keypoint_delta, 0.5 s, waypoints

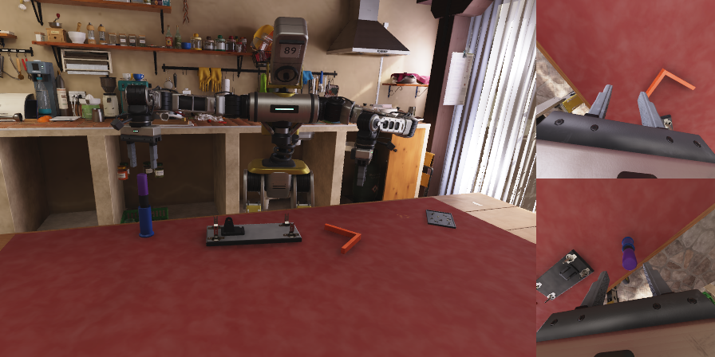R -384 268 1010, 0 100 0, -98 0 22, 60. L 345 340 1139, 0 100 0, -38 0 -92, 46. Base. Camera 1274, 1 29 96, 100 -3 0

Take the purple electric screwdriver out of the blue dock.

R494502500500500500500500500 L501500499500500501500500501 B500500500
